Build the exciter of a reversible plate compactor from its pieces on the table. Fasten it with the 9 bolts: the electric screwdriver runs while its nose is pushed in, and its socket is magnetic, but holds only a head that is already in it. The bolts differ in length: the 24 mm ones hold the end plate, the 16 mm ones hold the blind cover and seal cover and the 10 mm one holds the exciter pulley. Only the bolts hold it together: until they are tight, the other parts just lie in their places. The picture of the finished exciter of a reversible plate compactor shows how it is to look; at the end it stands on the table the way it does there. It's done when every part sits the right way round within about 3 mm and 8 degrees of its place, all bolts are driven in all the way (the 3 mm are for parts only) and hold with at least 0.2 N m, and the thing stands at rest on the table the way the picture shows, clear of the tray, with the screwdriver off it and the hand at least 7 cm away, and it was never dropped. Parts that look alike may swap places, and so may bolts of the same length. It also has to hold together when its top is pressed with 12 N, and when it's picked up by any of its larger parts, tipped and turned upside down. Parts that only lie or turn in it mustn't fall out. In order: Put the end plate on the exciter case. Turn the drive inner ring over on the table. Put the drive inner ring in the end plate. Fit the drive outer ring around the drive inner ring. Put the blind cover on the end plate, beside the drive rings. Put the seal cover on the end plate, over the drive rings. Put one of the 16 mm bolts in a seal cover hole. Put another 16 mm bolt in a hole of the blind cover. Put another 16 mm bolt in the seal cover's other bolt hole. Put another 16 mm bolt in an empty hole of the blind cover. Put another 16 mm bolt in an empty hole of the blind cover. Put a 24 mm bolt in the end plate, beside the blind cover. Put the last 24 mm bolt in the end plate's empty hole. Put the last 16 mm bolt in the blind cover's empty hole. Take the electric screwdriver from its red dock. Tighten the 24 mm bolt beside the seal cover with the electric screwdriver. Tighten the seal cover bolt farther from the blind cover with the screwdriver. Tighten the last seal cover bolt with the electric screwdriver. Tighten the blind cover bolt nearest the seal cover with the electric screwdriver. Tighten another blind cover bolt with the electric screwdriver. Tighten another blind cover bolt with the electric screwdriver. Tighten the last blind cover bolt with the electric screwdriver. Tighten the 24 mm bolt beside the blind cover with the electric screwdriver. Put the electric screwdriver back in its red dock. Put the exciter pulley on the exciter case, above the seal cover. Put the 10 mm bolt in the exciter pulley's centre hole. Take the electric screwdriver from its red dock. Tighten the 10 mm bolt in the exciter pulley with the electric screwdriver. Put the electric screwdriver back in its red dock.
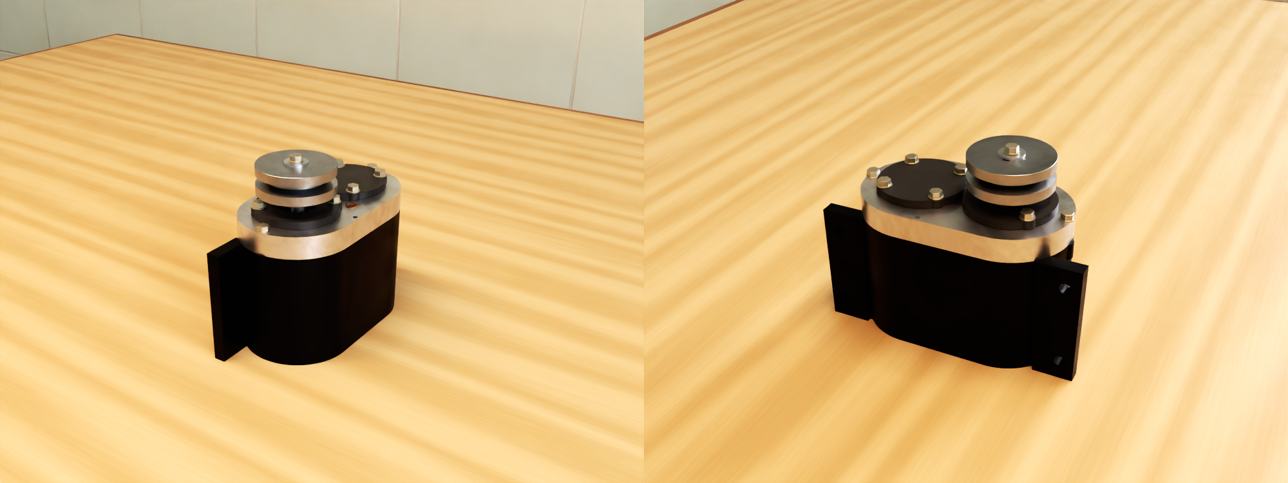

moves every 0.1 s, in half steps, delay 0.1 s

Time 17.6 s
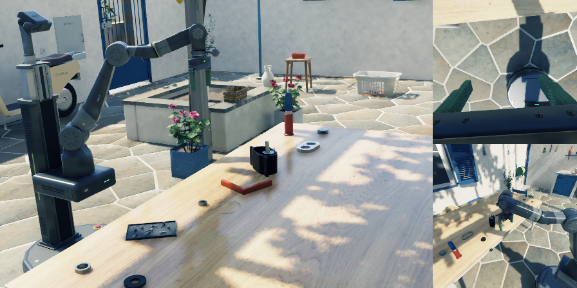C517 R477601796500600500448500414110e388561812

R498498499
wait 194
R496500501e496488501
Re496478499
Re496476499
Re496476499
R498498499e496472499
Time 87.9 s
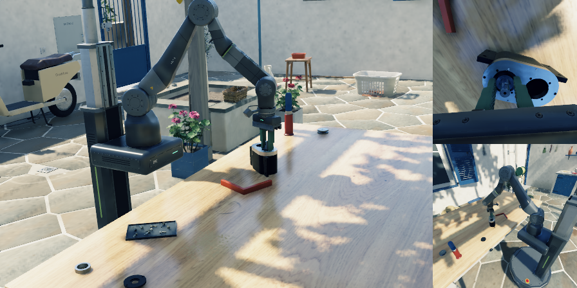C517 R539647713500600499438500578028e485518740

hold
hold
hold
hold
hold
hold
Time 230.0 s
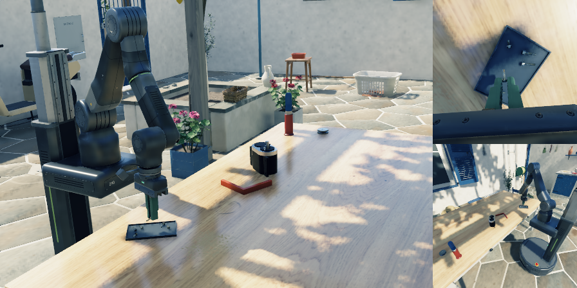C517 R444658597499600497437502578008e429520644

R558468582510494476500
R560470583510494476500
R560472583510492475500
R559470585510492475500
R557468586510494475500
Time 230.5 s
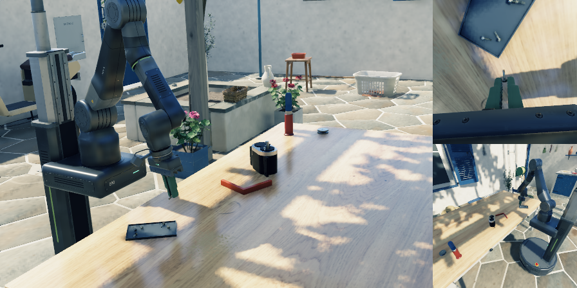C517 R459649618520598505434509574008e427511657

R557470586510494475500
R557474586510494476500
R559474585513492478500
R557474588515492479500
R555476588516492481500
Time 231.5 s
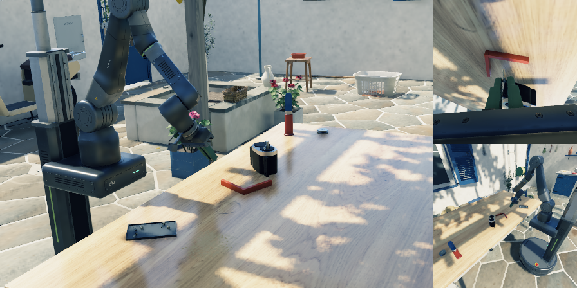C517 R490636664552580532430518569008e428505674

R558484584523490487500
R556486582526488489500
R556486582528488488500
R555486580528488488500
R557488580528488490500
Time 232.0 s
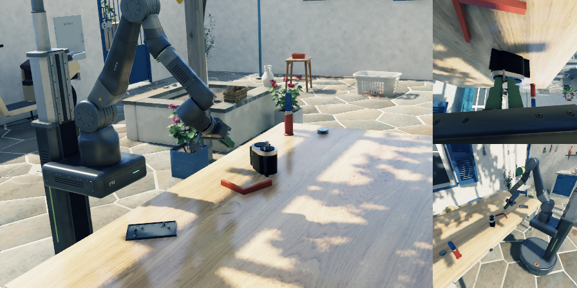C517 R506632686555564553425512565008e437510676

R559488579528486490500
R560490581530486490500
R562490581530488488500
R559492577528490488500
R551492573526490491500
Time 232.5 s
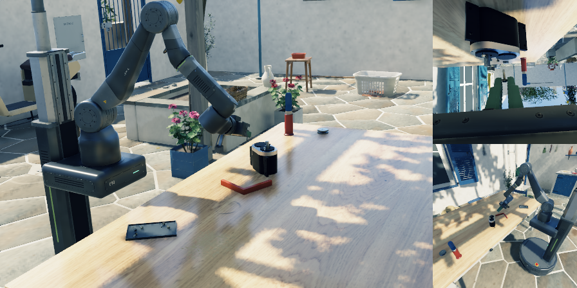C517 R523629708553542573418503557008e452519678

R541500557523492492500
R530514540517496493500
R516532520509498495500
R507544509
R501540502502500499500
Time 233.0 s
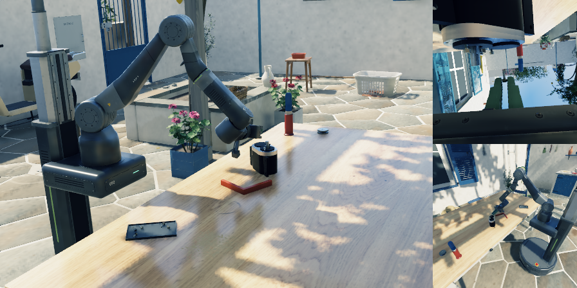C517 R533632721550526582415499552008e464531681

R496530501
R496516499
hold
hold
hold
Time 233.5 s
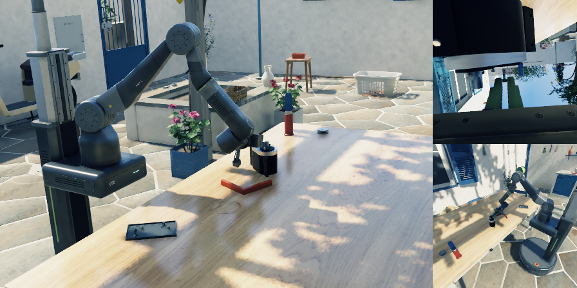C517 R533639722550525583415499552008e469536680

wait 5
R498502501499500498500
R498504501
R498506499
R498506499
hold
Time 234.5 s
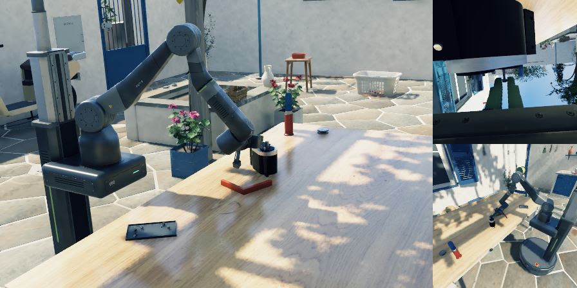C517 R533640722551525583415500552008e469537680

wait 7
R496500501
R494500502
R492500502
hold
hold
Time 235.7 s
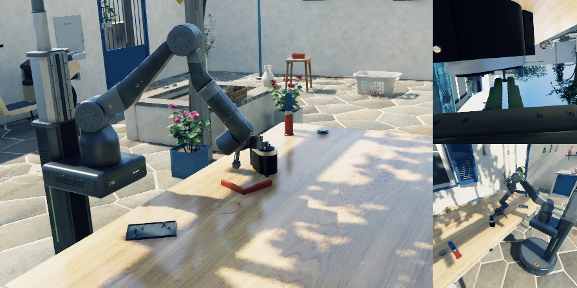C517 R533641722551525583415500552008e469537679

hold
hold
hold
hold
hold
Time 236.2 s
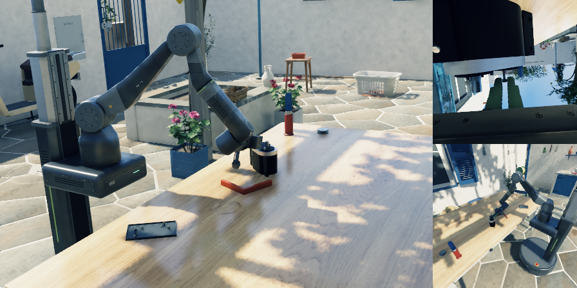C517 R532641722551525583415500552008e469537680

hold
hold
hold
R498502499
R498506499
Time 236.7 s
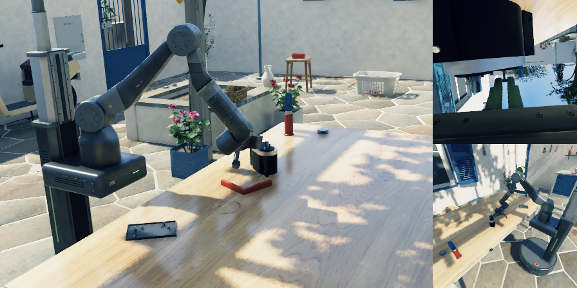C517 R532641722551525583415500552008e469537680

R500508500
R500506500
R500502500500500500515
R499500498500500500504
hold
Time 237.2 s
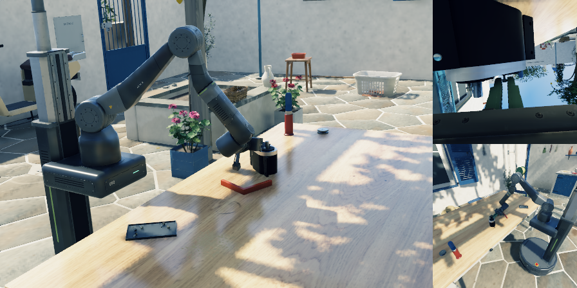C517 R533643722551525583415500552008e470539679

R498498501
hold
hold
hold
hold
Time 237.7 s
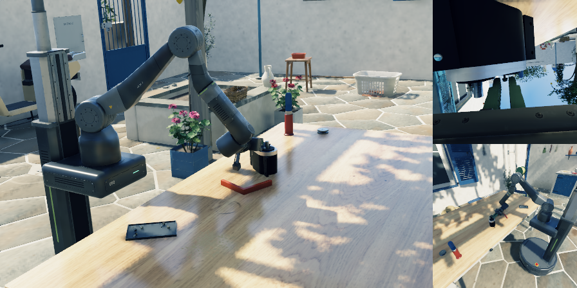C517 R533643722551525583415500552012e470539679

hold
hold
hold
hold
hold
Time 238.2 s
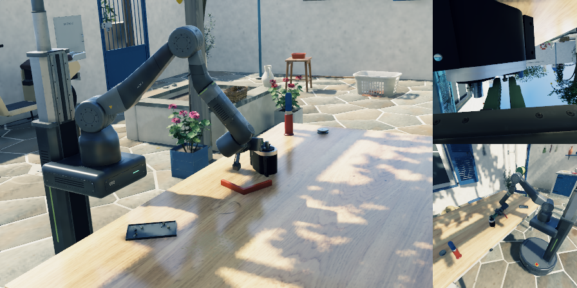C517 R533643722551525583415500552012e470539679

hold
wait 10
R498490499
R498474499
R495460495498500499500
R489452489496500499500
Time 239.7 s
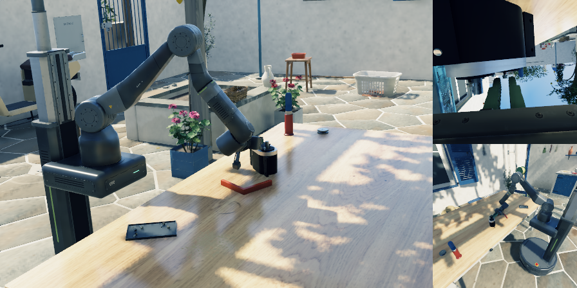C517 R533639722551525583415500552012e468535680

R476458473490502501500
R464472452482502503500
R453488434476504503500
R446500424472504504500
R440506419468504505500
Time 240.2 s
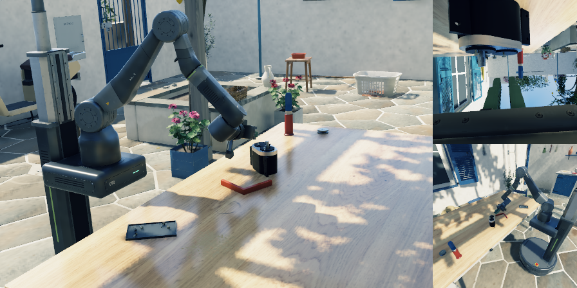C517 R524632710552538576416507554012e455522677

R441506415468506503500
R441506415468506503500
R439508415466504505500
R437510416467502507500
R437510416469502507500
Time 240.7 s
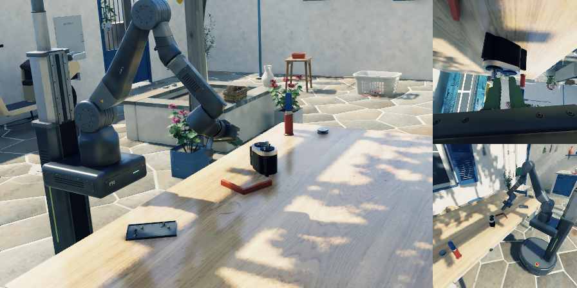C517 R508634687553560559418520554012e440512673

R440512417471502508500
R438516418474500509500
R436518418476500511500
R433520417476500511500
R435522416477498513500
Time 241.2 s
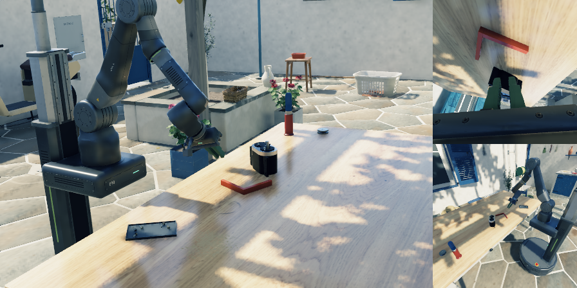C517 R493638667549575544417525549012e433509670

R439524413479496514500
R441524415481496515500
R440522417484496517500
R438520419484496519500
R438520418487494520500
